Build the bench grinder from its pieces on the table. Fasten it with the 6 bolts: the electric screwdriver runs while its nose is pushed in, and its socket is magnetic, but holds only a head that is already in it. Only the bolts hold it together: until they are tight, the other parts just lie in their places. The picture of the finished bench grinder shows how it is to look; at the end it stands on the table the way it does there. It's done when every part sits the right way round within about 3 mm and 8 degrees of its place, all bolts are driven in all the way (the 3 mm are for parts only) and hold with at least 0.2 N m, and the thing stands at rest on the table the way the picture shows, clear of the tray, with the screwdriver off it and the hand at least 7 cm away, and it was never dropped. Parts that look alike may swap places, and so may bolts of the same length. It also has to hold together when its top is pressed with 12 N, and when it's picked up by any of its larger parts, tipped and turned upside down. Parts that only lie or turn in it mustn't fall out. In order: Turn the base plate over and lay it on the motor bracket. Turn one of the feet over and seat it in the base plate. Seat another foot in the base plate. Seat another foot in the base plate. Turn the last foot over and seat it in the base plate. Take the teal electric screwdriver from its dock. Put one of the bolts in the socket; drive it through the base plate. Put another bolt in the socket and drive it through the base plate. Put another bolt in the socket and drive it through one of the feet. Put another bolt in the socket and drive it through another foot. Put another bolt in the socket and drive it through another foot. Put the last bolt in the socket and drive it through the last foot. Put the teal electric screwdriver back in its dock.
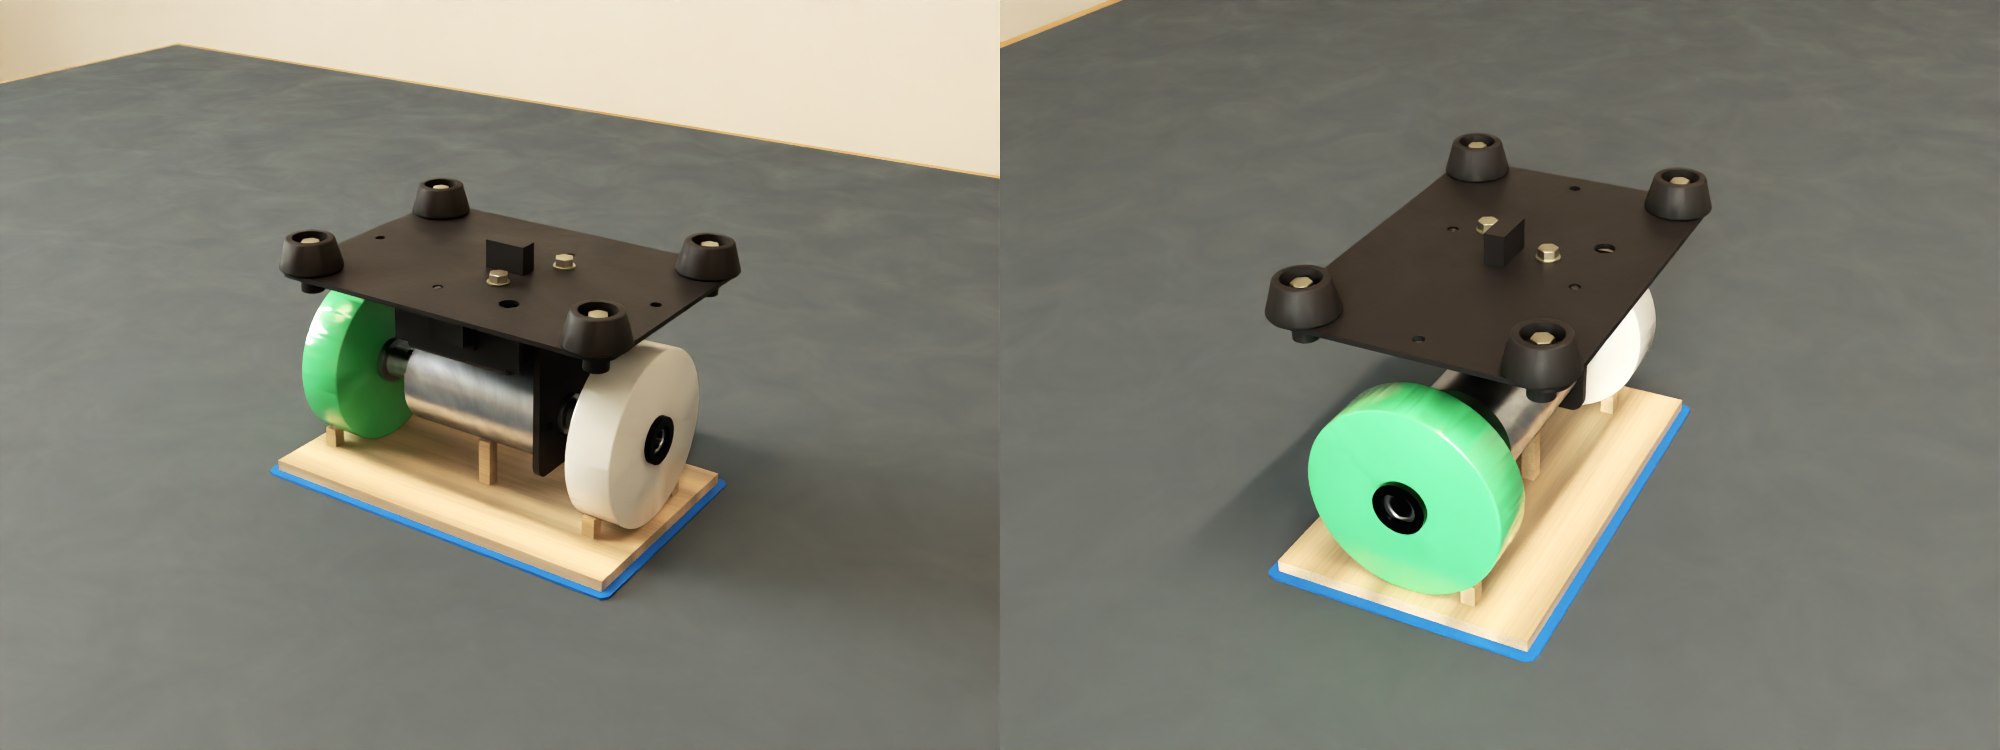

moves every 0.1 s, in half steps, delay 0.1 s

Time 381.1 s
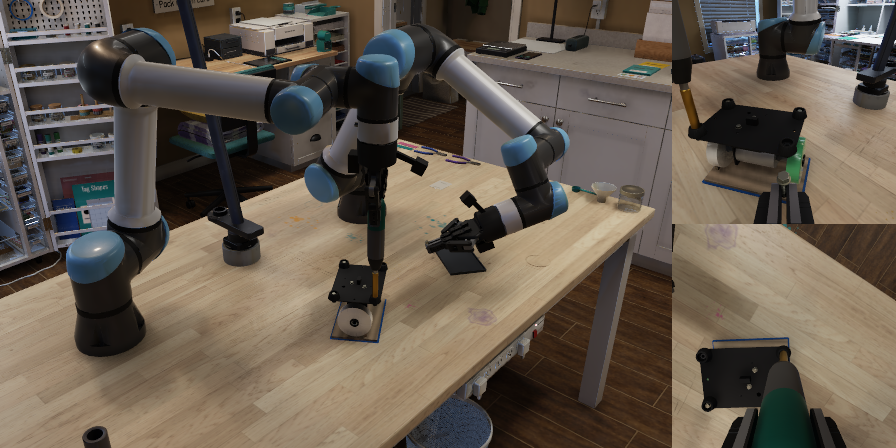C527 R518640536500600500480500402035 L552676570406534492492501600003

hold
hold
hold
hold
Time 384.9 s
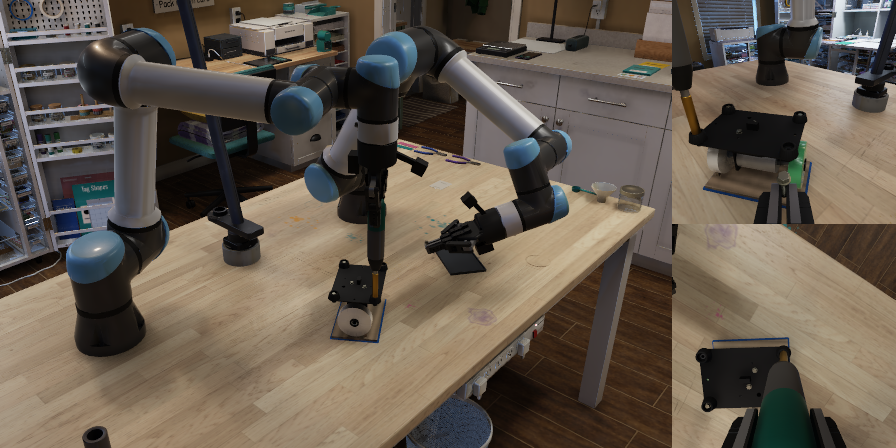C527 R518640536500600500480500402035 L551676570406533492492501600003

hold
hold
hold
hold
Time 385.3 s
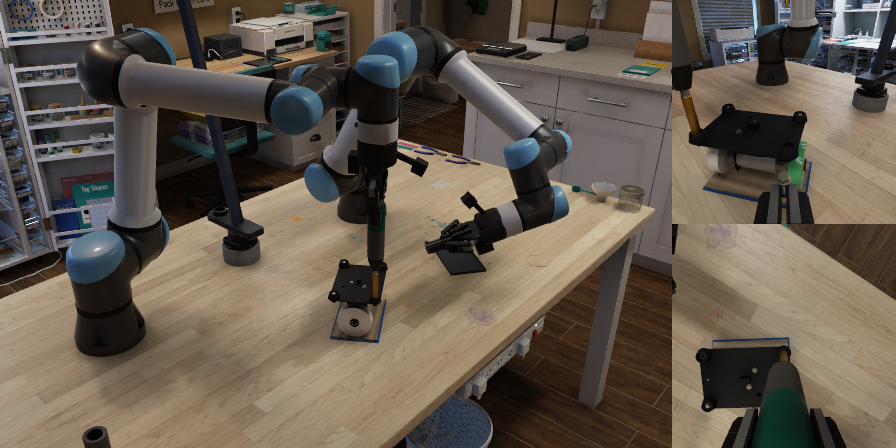C527 R518640536500600500480500402035 L551676570406533492492501600003

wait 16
R500498500
R500484500
R503466505
R512440514500502498500
R529434532500504500500
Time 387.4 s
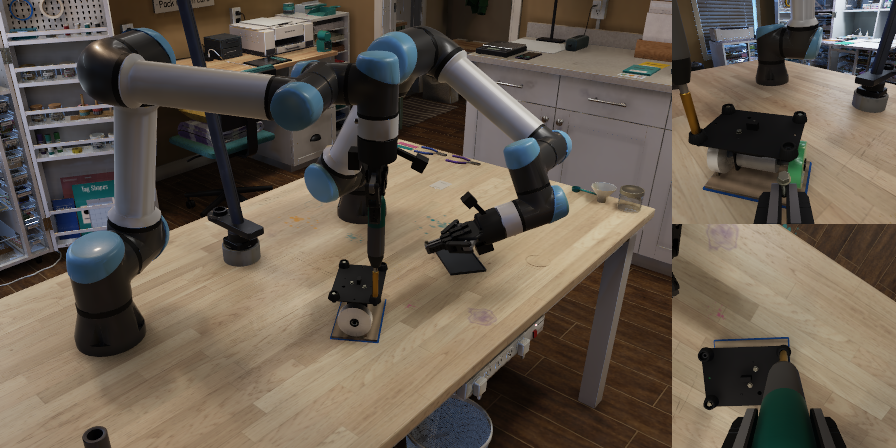C527 R518637536500600500480500402035 L551676570406533492492501600003

R549448553500506500500
R565462570500508500500
R568468577500508500500
R566468575500508500500
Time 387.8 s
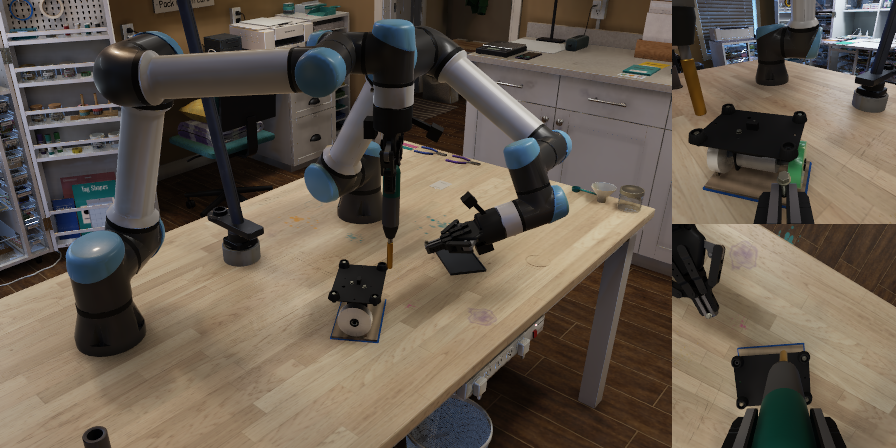C527 R528625547500600500475500403035 L551676570406533492492501600003

R568466575502506498500
R565468568502506498500
R560472563502506500500
R544484548500506500500
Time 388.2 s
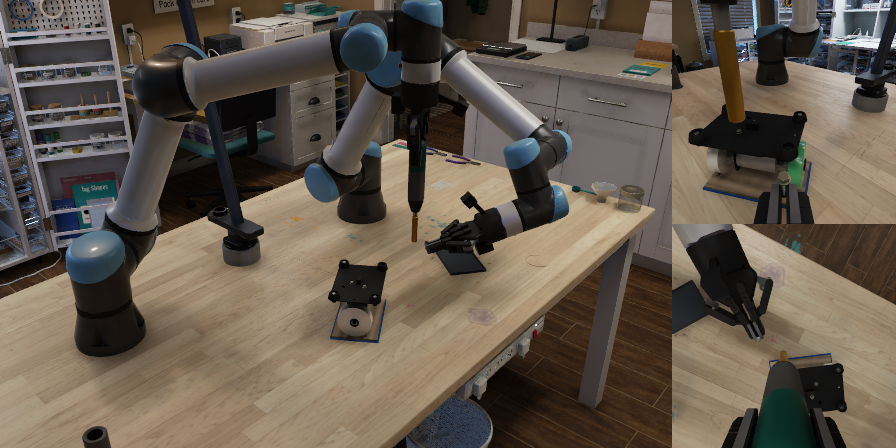C527 R542618562500600500470500405035 L551676570406533492492501600003

R525502529
R512508512
hold
R500498500 L500498498
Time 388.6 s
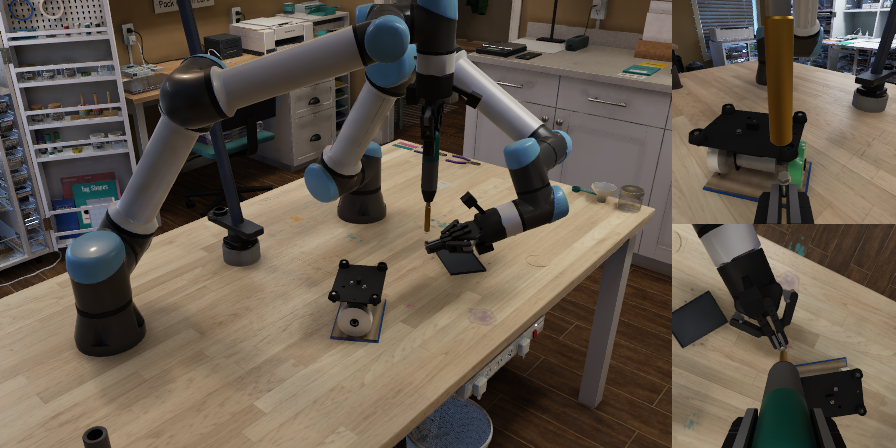C527 R548618570500600500468500405035 L551676570406533492492501600003

hold
L500500500
hold
hold
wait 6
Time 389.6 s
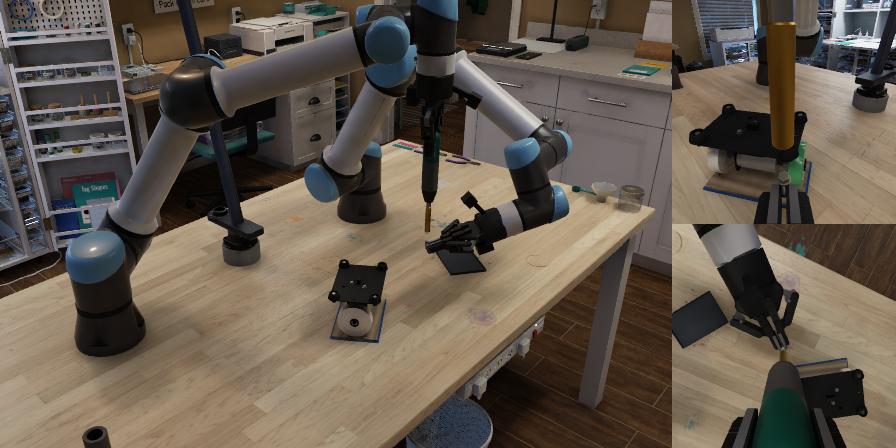C527 R548618570500600500468500405035 L551676570406533492492501600003

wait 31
R500500500
R500508500
R502514500
R502516500
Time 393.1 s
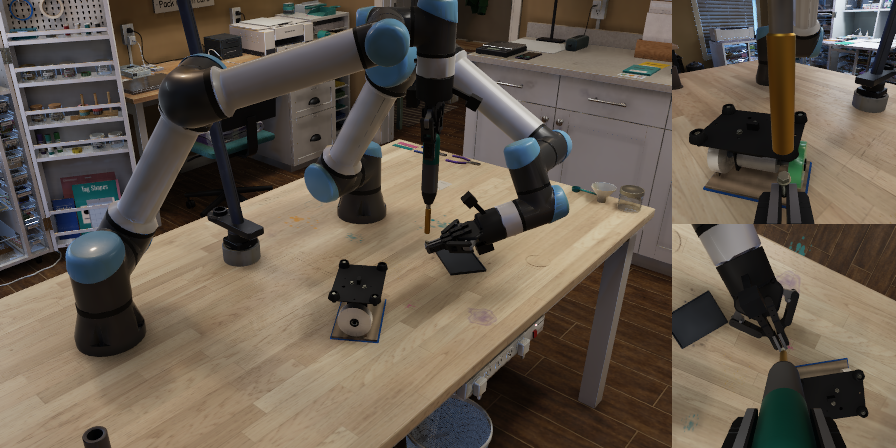C527 R548619570500600500468500405035 L551676570406533492492501600003

R500516500
R498514500
R498510500 L500498500
R498506500
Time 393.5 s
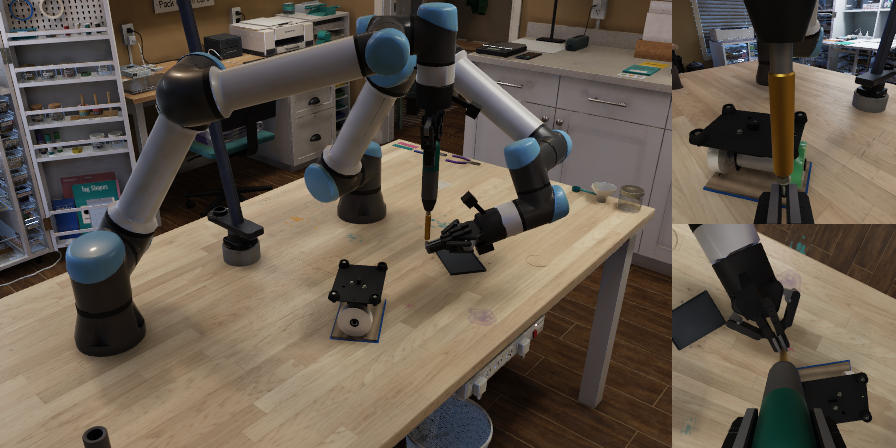C527 R548623570500600500468500405035 L551676570406533492492501600003

R500502500
R500502500
R500502500500498500500
R500502500500492500500
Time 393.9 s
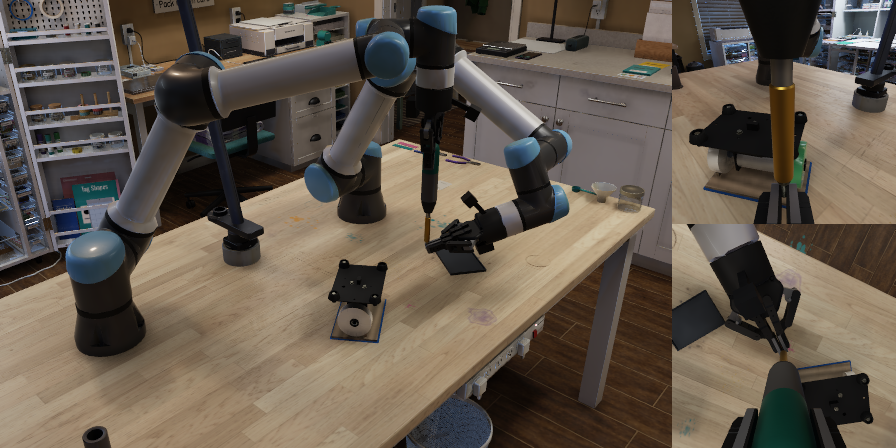C527 R548624570500600500468500405035 L551676570406533492492501600003

R500500500500484500500
R500500500500480500500
R500500500500480500500
R500500500500482500500
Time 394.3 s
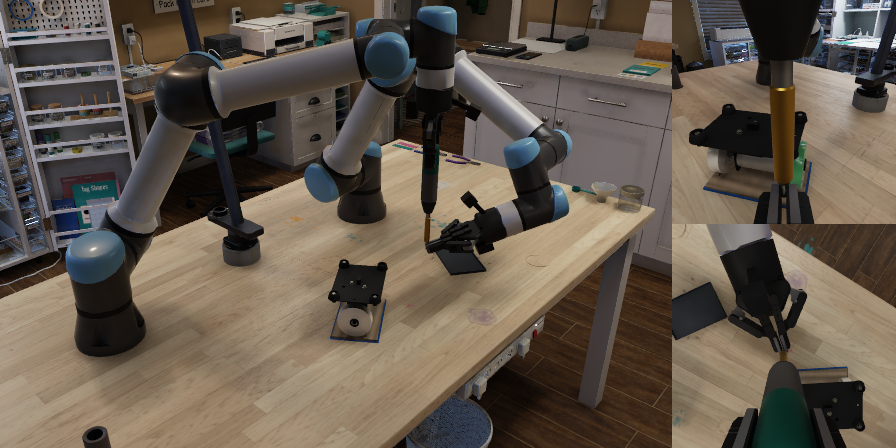C527 R548624570500600500479500402035 L551676570406533492492501600003

R500498500500486500500
R500498500500500500500
R500500500500514500500
R500498500500520500500
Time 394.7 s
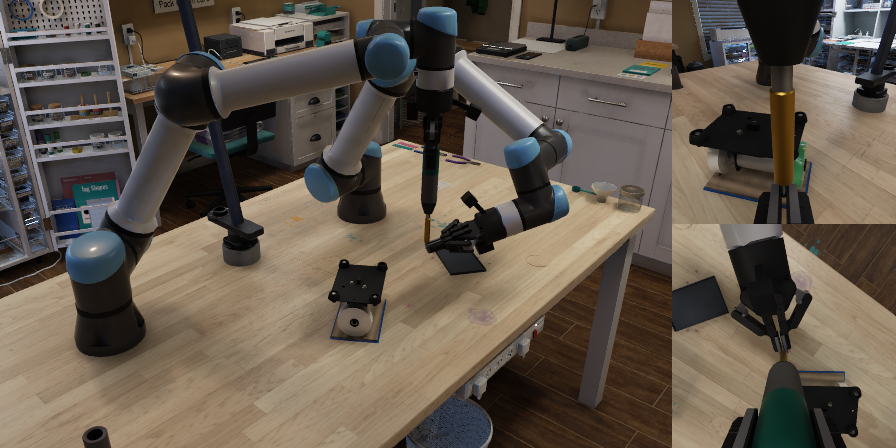C527 R548625570500600500484500401035 L551676570406533492492501600003

R500498500500518500500
R500498500500510500500
hold
hold
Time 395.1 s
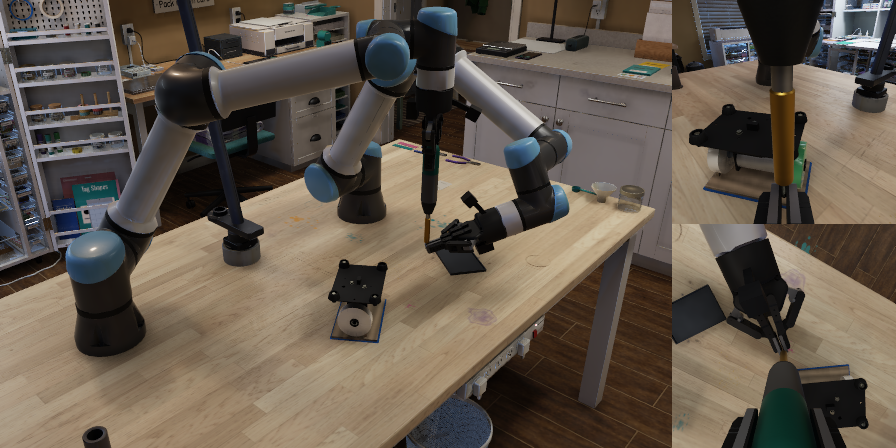C527 R548625570500600500474500404035 L551676570406533492492501600003

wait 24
L500502500500500500514
L500502500500500500507
hold
hold
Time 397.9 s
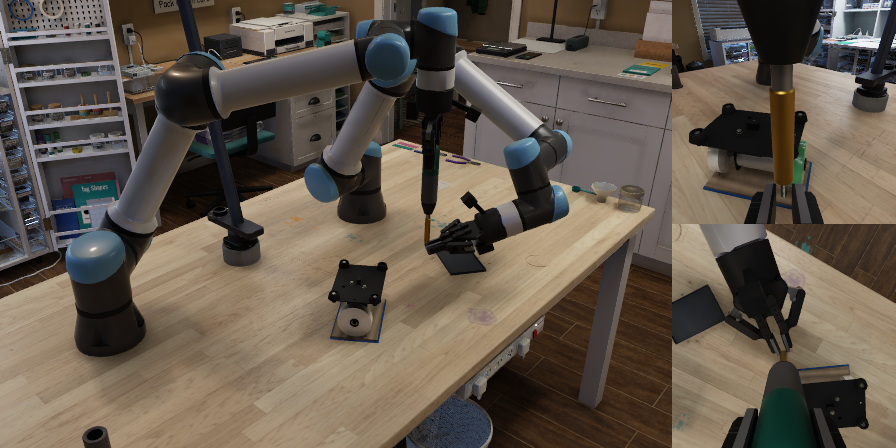C527 R549625570500600500474500403035 L551676570406533492492501600012

R498494500 L502498500
R496482499 L514494500
R484476499 L527490507500500498500
R457488501 L541484523501500492500
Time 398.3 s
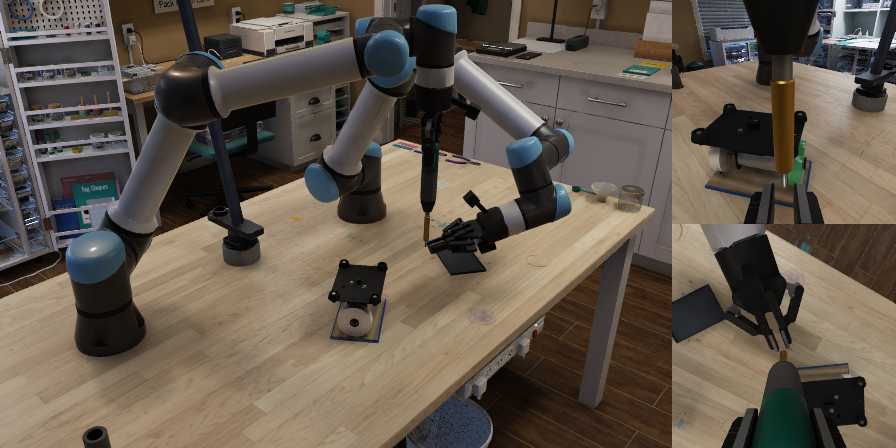C527 R548623570500600500474500404035 L554676570406533492492501600013

R431504500 L541480542500500486500
R413510499 L530478562502500476500
R411516498 L517480576504500468500
R429528502 L510480583502500466500
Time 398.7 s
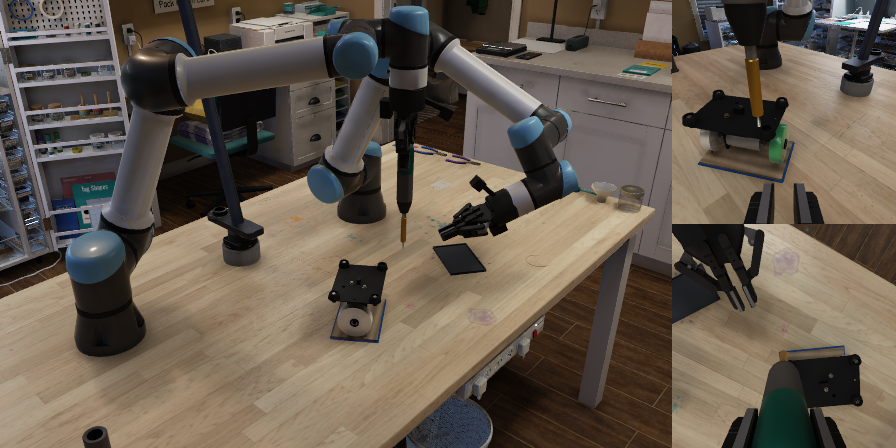C527 R532624569500600500474500403035 L561671581411545493492501600013

R453540500 L508482581502502468500
R476536500 L507484572503502470500
R492522499 L506488560503502474500
R500510500 L504490543503502480500
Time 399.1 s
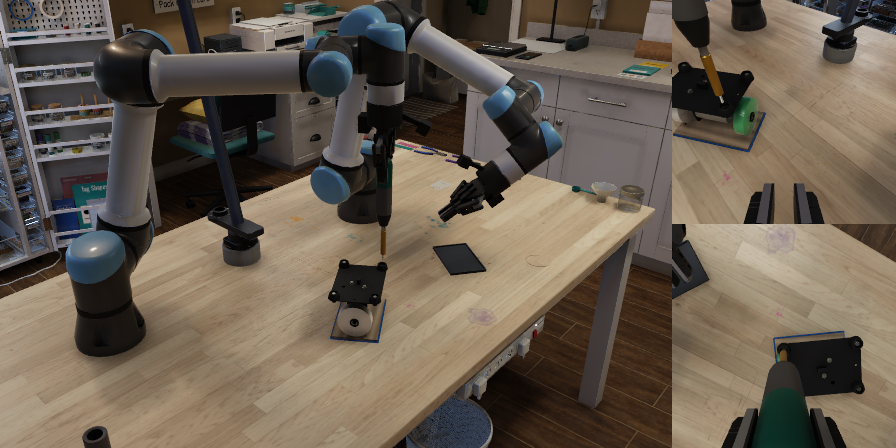C527 R524632569500600500474500404035 L563668597423563493492501600013

L501492527502500488500
L502498511501500494500
hold
L500500500
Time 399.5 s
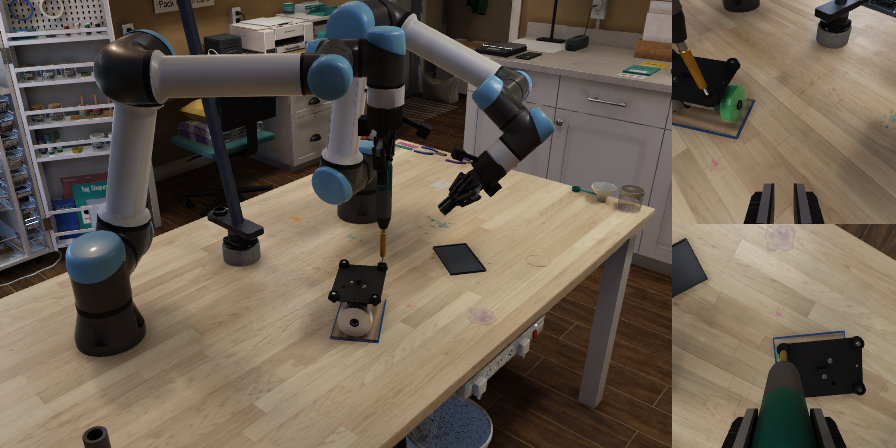C527 R524633569500600500474500403035 L563667602428569494492501600013

hold
hold
hold
hold
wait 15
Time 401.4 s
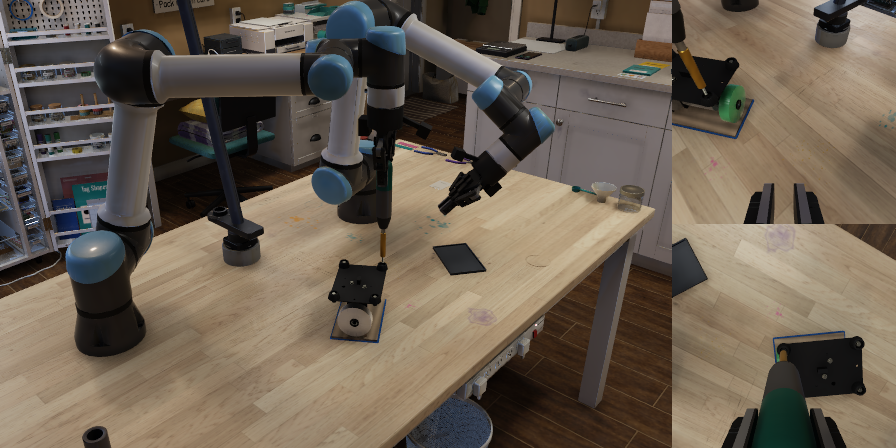C527 R524633569500600500474500403035 L563667602428569494492501600013

hold
hold
hold
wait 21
R500500500
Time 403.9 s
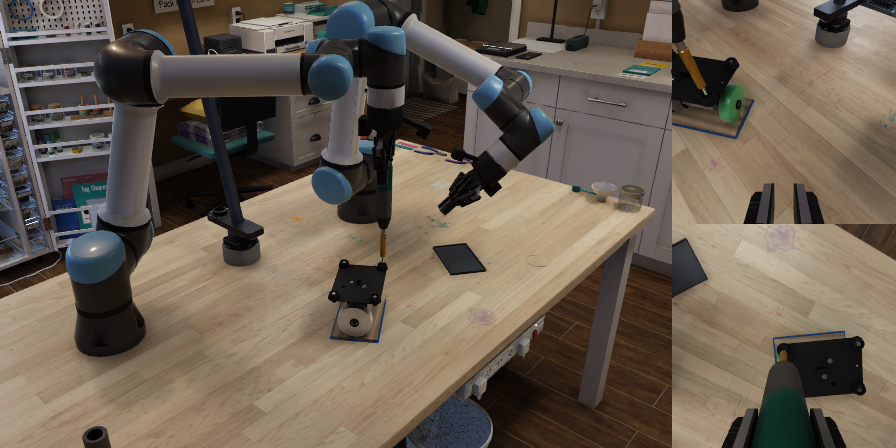C527 R524633569500600500474500403035 L563667602428569494492501600013

R498504500
R498506500
R500504500
R500504500
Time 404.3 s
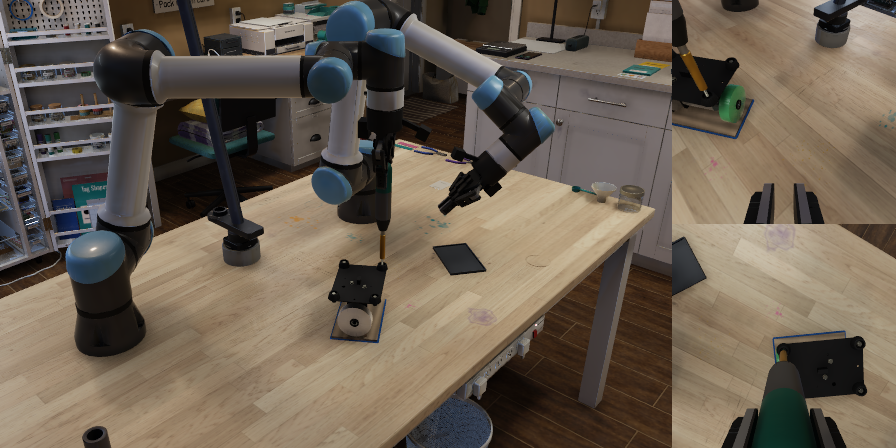C527 R524634569500600500474500403035 L563667602428569494492501600013

hold
R500500500
R500500500
hold
